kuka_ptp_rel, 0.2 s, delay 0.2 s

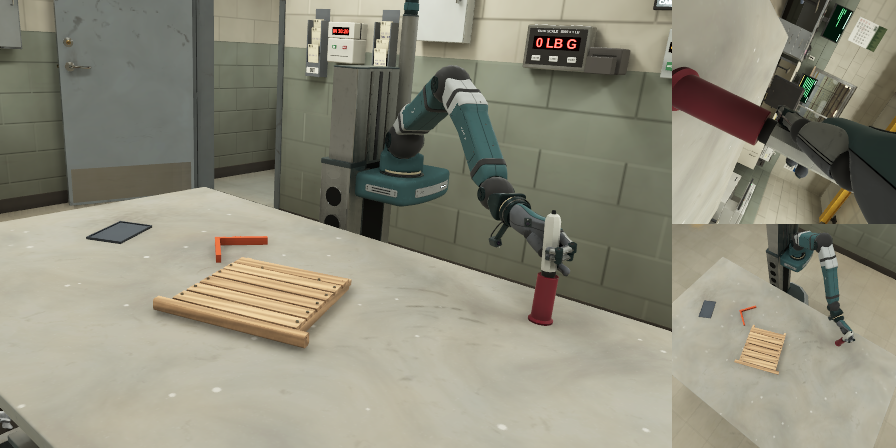R joints 38 51 82 -32 -75, 667 -518 138, 23 -92 -31, 97 21 9, 0, tips 64 96 79, 23 66 96, 5 67 100. Torso joints 508. Base. Camera 976 -1581 501, -57 77 -29, 79 60 6

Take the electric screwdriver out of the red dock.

PTP_REL {A1 -0.09, A2 0.45, A3 -1.77, A4 2.94, A5 -0.56}
SET_index({index_x 0.4, index_y -2.4, index_z -2.5})
SET_middle({middle_x 0.0, middle_y -3.0, middle_z -4.1})
